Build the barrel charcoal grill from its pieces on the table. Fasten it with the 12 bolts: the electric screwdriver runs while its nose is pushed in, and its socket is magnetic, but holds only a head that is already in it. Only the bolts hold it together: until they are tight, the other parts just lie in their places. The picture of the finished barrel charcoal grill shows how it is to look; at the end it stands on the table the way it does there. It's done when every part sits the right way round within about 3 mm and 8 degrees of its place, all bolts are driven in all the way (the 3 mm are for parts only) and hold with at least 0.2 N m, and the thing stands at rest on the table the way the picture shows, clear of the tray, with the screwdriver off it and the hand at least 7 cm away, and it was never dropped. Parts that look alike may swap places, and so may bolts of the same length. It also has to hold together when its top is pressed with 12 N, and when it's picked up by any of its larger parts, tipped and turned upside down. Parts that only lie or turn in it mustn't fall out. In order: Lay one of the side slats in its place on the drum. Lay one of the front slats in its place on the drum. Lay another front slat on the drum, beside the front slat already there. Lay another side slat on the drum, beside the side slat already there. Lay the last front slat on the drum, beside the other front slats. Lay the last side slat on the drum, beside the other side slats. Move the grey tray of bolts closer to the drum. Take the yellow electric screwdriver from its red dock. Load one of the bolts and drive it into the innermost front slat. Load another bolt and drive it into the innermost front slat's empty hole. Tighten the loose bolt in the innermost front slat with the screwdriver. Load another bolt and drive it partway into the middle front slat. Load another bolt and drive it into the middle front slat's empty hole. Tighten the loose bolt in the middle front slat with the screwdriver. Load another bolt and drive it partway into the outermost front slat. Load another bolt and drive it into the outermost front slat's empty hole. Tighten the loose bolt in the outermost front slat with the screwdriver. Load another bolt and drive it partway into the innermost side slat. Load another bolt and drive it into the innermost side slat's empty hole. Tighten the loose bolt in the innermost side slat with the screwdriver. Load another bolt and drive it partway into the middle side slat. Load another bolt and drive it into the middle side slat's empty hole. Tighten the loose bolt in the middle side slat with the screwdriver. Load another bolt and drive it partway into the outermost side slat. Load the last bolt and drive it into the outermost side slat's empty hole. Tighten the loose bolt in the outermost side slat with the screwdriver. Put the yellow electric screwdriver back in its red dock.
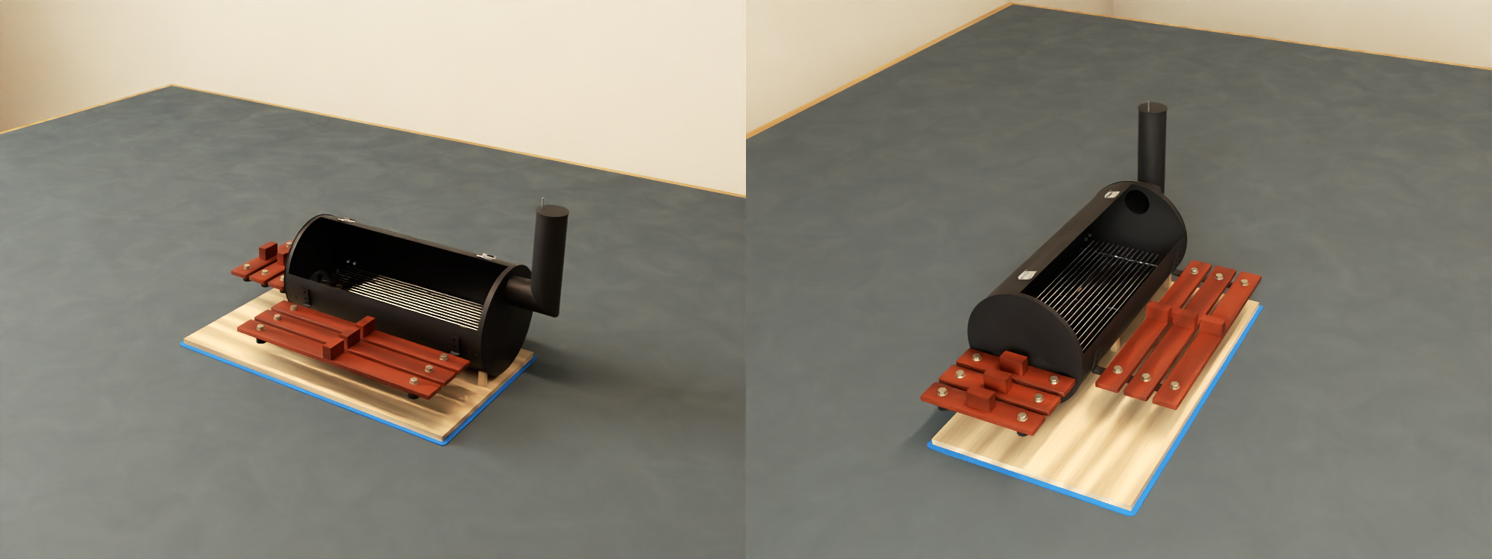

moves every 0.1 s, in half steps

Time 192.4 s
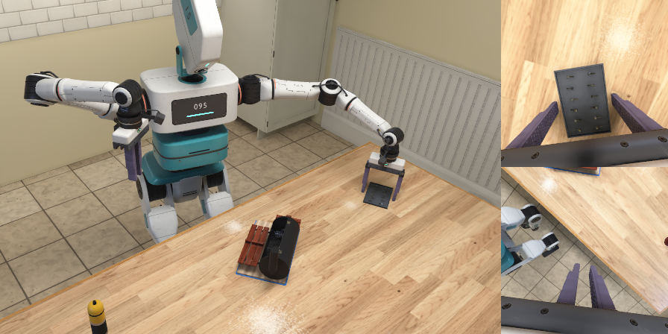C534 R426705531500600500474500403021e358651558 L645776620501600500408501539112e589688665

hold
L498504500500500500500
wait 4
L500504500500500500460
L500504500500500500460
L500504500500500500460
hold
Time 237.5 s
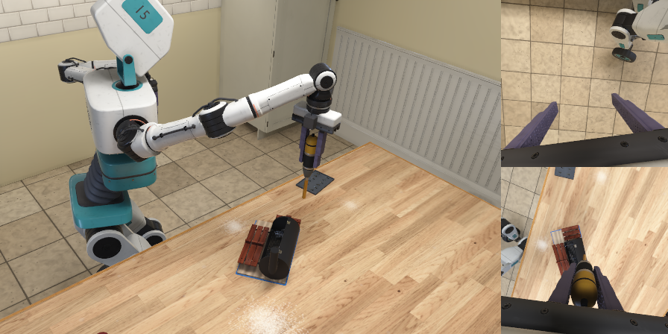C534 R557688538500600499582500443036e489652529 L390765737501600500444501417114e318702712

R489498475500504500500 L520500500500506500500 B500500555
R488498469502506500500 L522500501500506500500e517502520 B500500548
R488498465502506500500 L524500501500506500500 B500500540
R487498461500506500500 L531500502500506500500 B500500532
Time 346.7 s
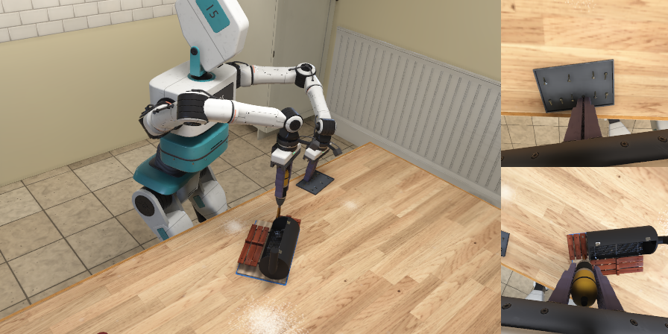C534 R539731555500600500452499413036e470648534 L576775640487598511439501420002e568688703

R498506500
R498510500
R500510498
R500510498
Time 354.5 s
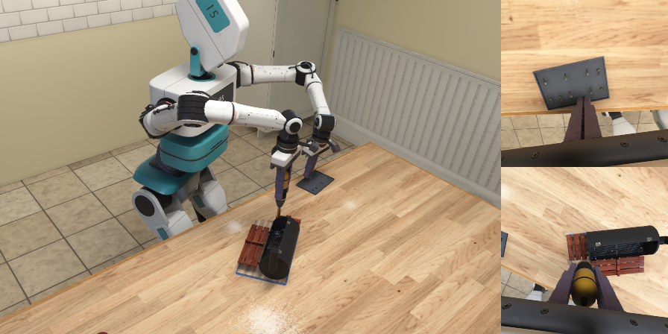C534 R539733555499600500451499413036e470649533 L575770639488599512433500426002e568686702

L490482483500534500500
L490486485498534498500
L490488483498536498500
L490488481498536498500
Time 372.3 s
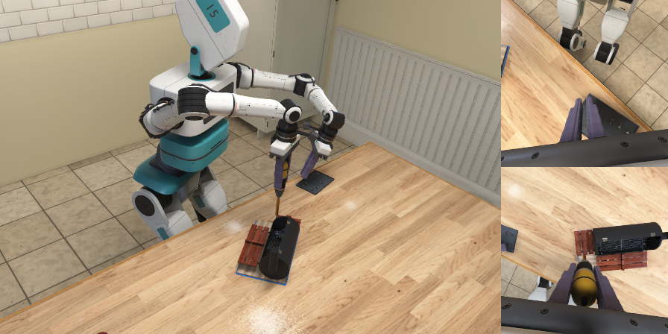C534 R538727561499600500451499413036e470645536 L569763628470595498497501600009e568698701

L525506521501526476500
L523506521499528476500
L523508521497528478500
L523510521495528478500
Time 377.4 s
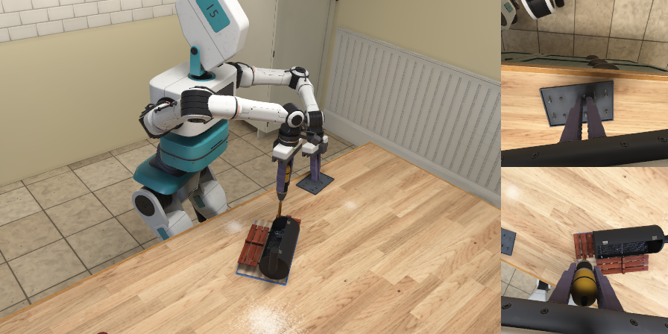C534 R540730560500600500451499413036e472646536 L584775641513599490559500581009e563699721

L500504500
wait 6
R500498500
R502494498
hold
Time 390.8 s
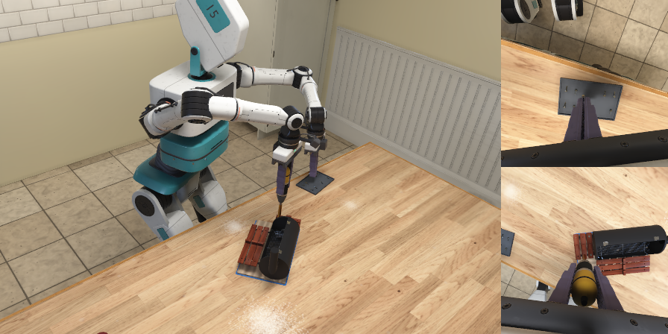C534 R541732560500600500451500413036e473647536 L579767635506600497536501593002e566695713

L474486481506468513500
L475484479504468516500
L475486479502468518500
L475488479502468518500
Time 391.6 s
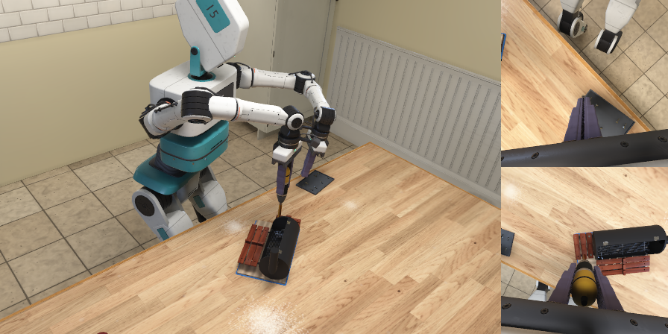C534 R541732560500600500451499413036e473647536 L569761626482598498489500599002e568695702

R500474504 L475484477496470519500
R502452520 L477484477494470519500
R503440546 L477484477492468521500
R504436566 L477484475492470521500
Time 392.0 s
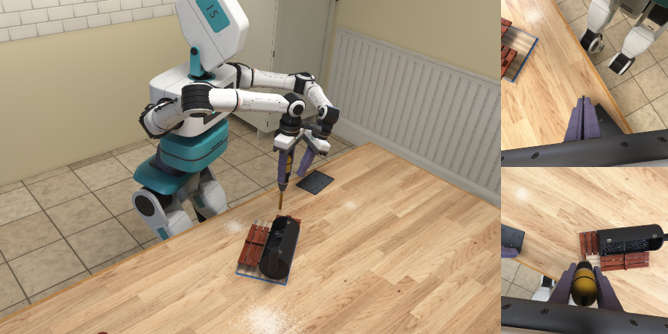C534 R541722567499600500451499413036e473644539 L563757620468594487463500593002e568697702

R503438578 L477486475492470519500
R502440580 L477486473490470519500
R502442582 L479484472488470520500
R503450576 L481484472486470518500
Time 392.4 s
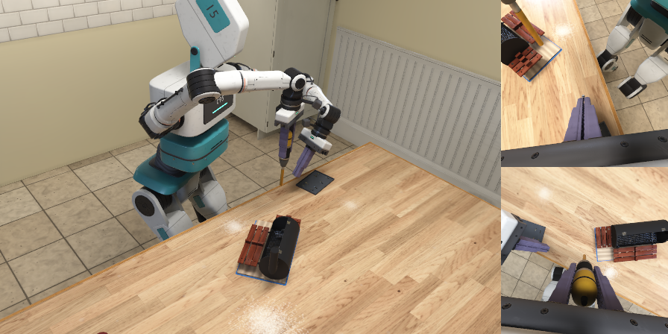C534 R542710583500600499451499413036e476637549 L559754615460588474445500584002e567700705

R500460568e510478547 L478486468486472518500
R498482551 L476486469484472518500
R499508524 L478486466482472518500
R501520506 L480488466482472518500
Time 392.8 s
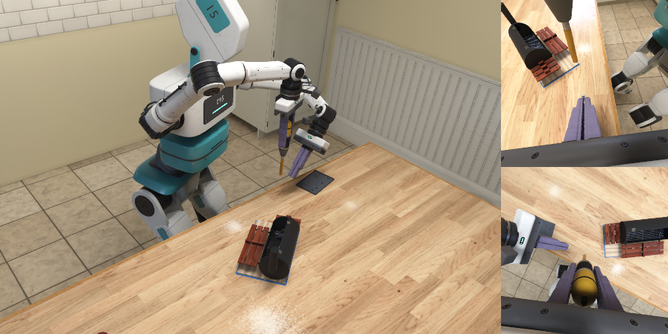C534 R542707594500600499451499413036e478635556 L554751608457578455428500569002e566704711

L480488464482474516500
R500500500 L478490464480474515500
L476490467478474515500
L480492470478478515500
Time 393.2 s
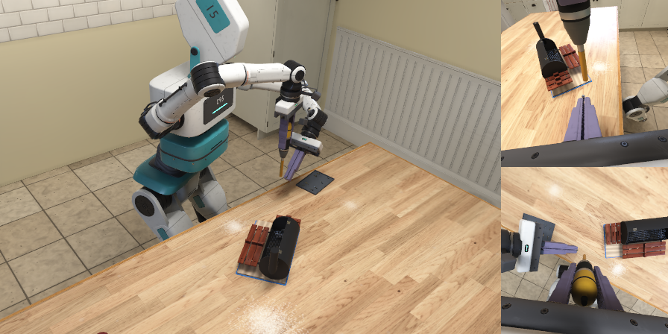C534 R542708594500600500451500413036e478635555 L549748599460563433414500552002e563709717

L485496476483486510500
L488498483489492505500
hold
hold
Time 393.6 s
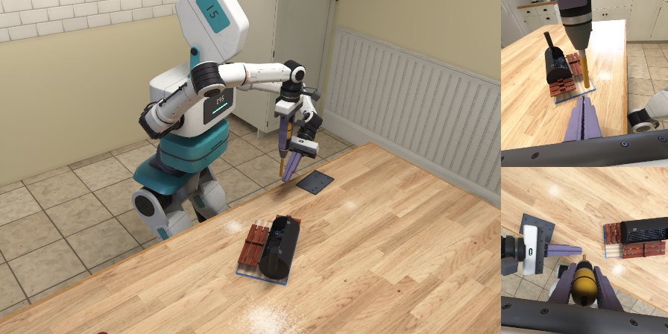C534 R542708594500600500451499413036e478635556 L547748597461556427412500547002e561712720

hold
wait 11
R502498502
R511500507
R517502510
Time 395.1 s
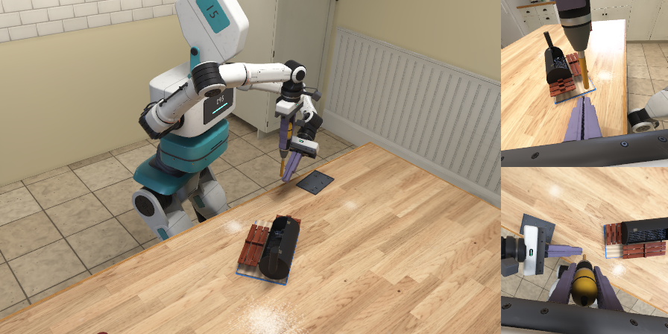C534 R543708594500600500451499413036e479636556 L547748597461556427412500547002e561712720

R517506510
R511508507
R506506501
R502504500 L500498500
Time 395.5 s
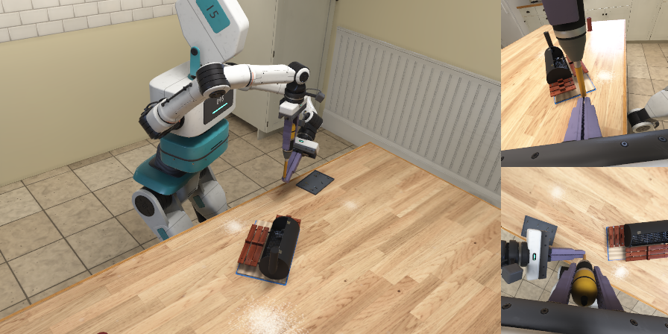C534 R546710595500600500451499413036e482637558 L547748597461556427412500547002e561712720

R500504500
R500502500
hold
hold
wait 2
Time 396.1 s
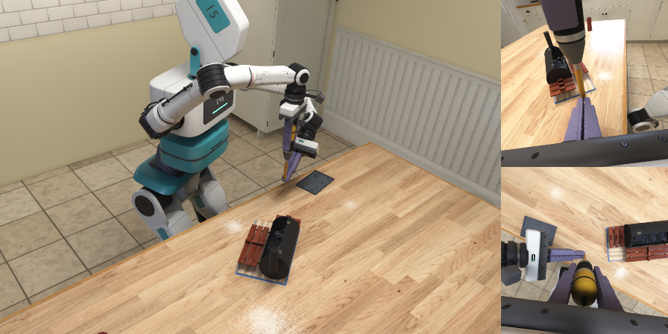C534 R546711595500600499451499413036e482637558 L547748597461556427412500547002e561712720

hold
R498500500
R498500498
R498500496
R498500496
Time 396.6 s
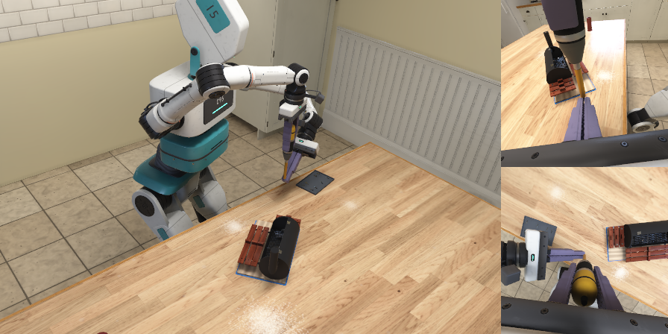C534 R546711595500600500451500413036e482637557 L547748597461557427412500547002e561712720

L500498500491500505500
L500498498479500513500
R500502502 L500498496474500515500
L498498496474500515500
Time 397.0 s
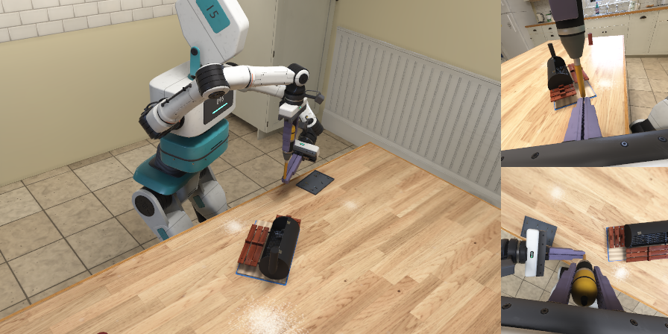C534 R546711595500600500451500413036e481637557 L547748596456542420412499548002e558718722

R500502500 L498496496479498511500
hold
hold
hold
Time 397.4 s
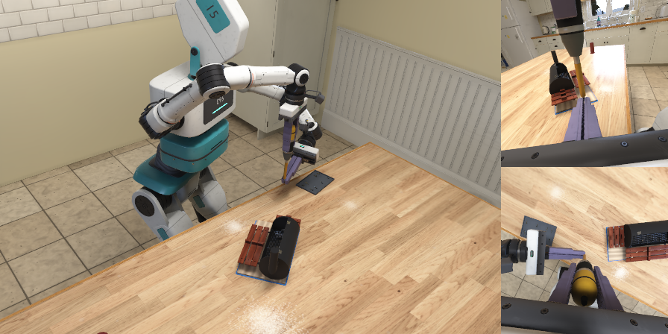C534 R546711595500600500451500413036e482637557 L546748596456535417412500547002e555722723

hold
L500498500498500500509
hold
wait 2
L500498500500500502509
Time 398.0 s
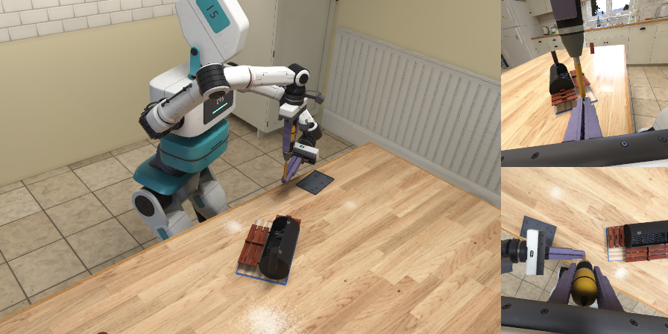C534 R546712595500600500451499413036e482637557 L546748596456535417412500547003e555722723

hold
L500498502498500500500
hold
hold
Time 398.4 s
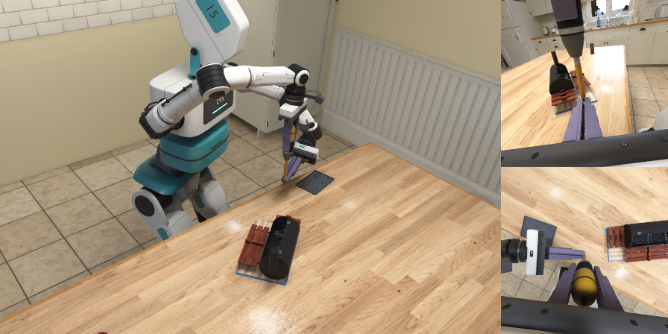C534 R546712595500600500451500413036e482637557 L547748596456535417412500547003e555722724

hold
hold
hold
hold
R500500500
R500504500
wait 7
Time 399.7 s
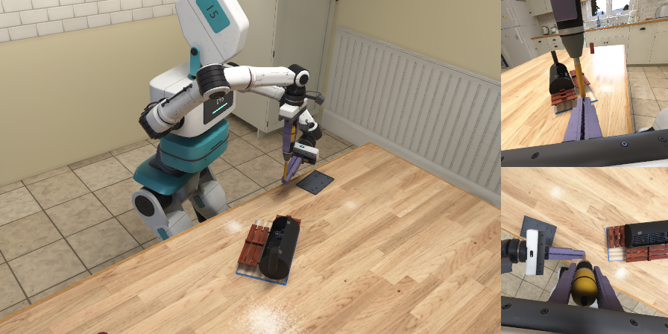C534 R546712595500600500451500413036e482637557 L547748596456535417412500547003e555722724

R500500498
L498496498489500507500
L496496498477500513500
L496498498472500515500
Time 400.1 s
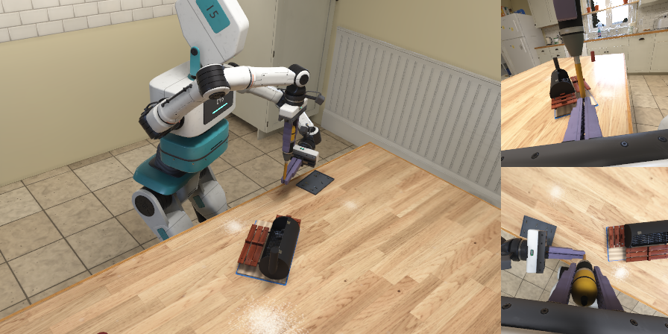C534 R546712595499600500451500413036e482637557 L546748596454523414412499547003e553726724

R500502500 L496496498472500515500
R500504500 L498496496473500513500
R500506500 L498496498479500511500
R500508500 L498496498485500508500
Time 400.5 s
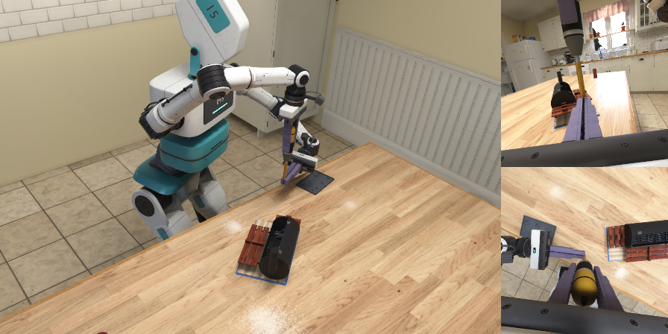C534 R546712595499600500451500413036e482638557 L546748595453504412412499547003e547736722

L498494498489500505500e491512493
L500494498492500503500
R500504500
hold
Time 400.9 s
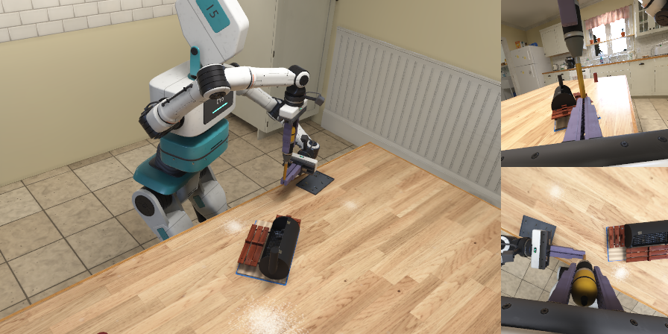C534 R546713595499600500451499413036e482637557 L546748595453500412412500547003e545738721

hold
R500498500
R502494500
hold
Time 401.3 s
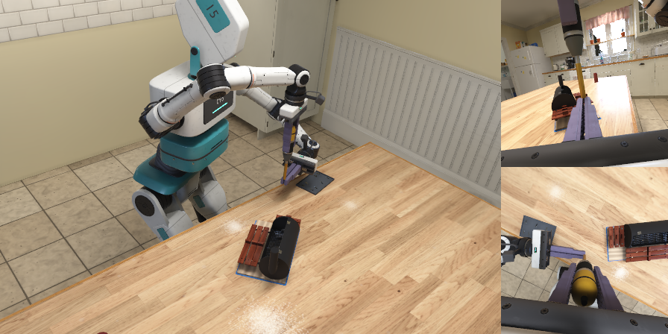C534 R546712595499600500451499413036e482637557 L546748595453500412412500547003e545738721

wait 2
R500500500
hold
L498500500500500500514
L498498500500500500513
hold
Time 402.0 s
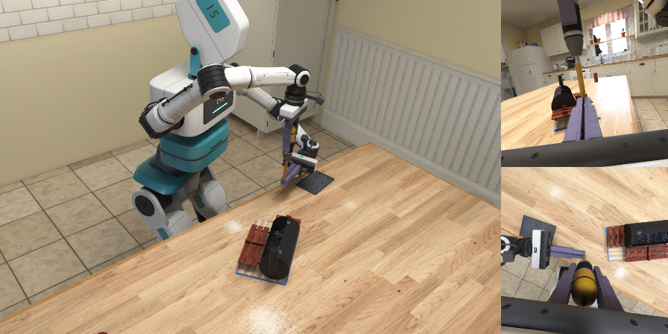C534 R546712595499600500451499413036e482637557 L546748595453500412412499547003e545738721

hold
L500502500
hold
hold
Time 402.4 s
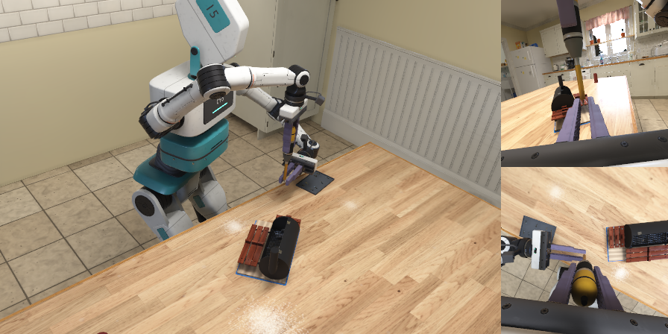C534 R546712595500600500451499413036e482637557 L546747595453500412412500547016e545738721

hold
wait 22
R500496500
R498486502
R498476500
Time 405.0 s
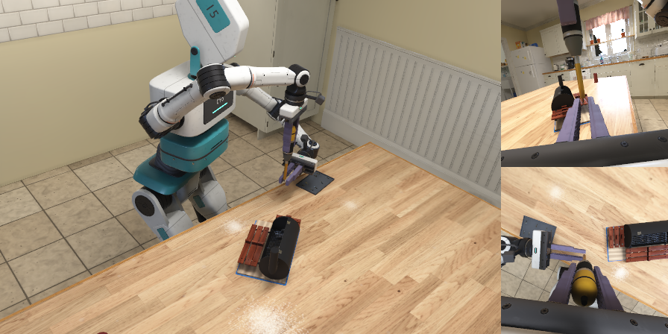C534 R546712595500600500451499413036e482637557 L546748595453500412412500547016e545738721

R496472497
R494474487 L500500502502500500500
R498488470 L502502504508500497500
R504506453 L507506507517500490500
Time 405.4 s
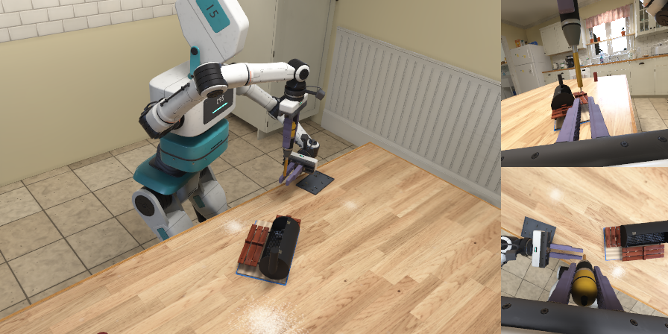C534 R545707592500600500451500413036e480636556 L546748595453503412412499547016e546737722

R513522438 L510510513525500487500
R520528429 L512510517530500484500
R521530423 L512510519532500482500
R521532419 L515510520532498482500
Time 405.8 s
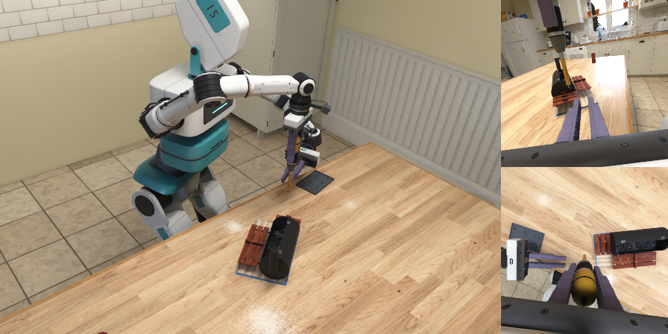C534 R549713576499600500451500413036e480641549 L548750599455527415412500547016e552725726

R521534421e503524475 L517510522532498484500
R521536427 L519510524534498484500
R519534439 L519512524534498482500
R513532454 L517512526532496484500
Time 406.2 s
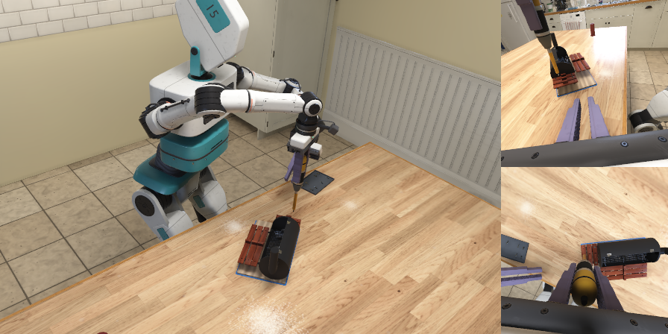C534 R553721560499600500451500413036e481648543 L552752603462553424411500545016e557714727

R505530477 L517512524532494484500
R501524494 L517512524532494484500
R500512502 L519510526532494484500
L522510530535492486500
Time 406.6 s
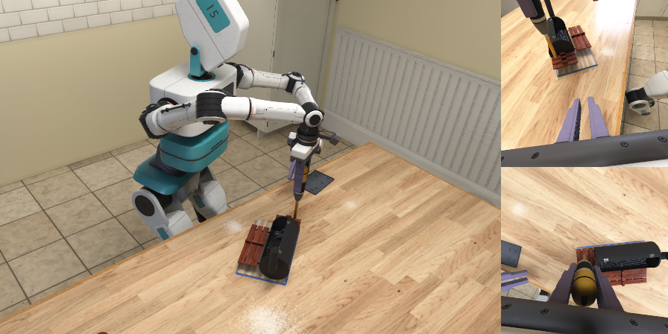C534 R554727557499600500451499413036e482650542 L556755609473574438409500540016e561706725

L520510530533490486500
L520512532533490486500
L522512532533488488500
R500498500 L524512531533486490500
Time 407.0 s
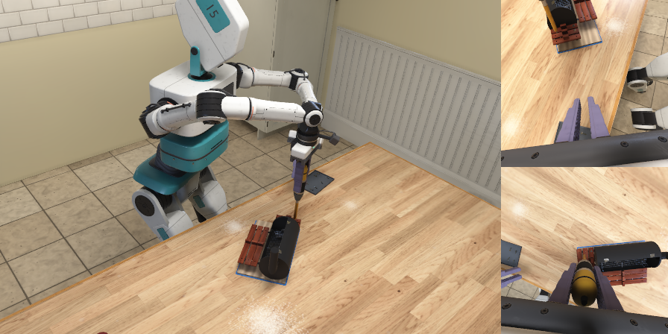C534 R554727558499600500451499413036e482650542 L561757615485589457406500533016e564700720

L524512533531482490500e513474470
L522514534531482492494
L522512534529480492500
L522510534528478495500
